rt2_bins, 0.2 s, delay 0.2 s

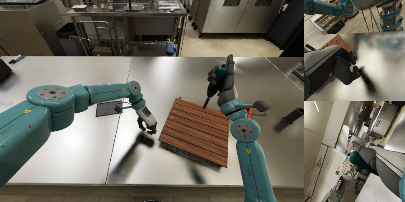R 516 -176 350, 47 79 40, 86 -51 -2, 0, tips 66 96 78, 20 29 80, 5 25 66. L 456 26 29, -16 9 -98, 51 86 0, 0, tips 18 -36 106, 19 -58 108, 6 -43 75. Base. Head 0 48. Camera 151 0 592, 67 0 -74, 0 -100 0

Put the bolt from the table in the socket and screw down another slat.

0 128 128 128 128 128 128 255 128 128 128 128 128 128 128 128 128 126 130 123 127 127 131 255 128 128 128 128 128 128 128 128 128 128 128 128 128 128
